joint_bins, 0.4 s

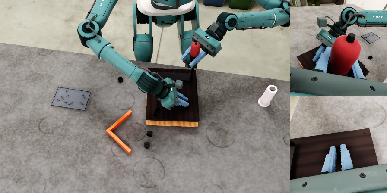R joints 79 30 -88 75 -60 52 -58, 554 -17 828, 3 73 -69, 100 -3 1, 11. L joints 73 45 -72 127 -131 41 33, 461 -5 971, 53 -75 -39, -83 -56 -5, 34. Torso joints 282. Base. Camera 1154 -239 1830, -54 6 -84, 10 100 0

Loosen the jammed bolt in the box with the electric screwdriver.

128 128 128 128 128 128 128 26 128 129 123 127 124 124 130 23 128 128 128 128
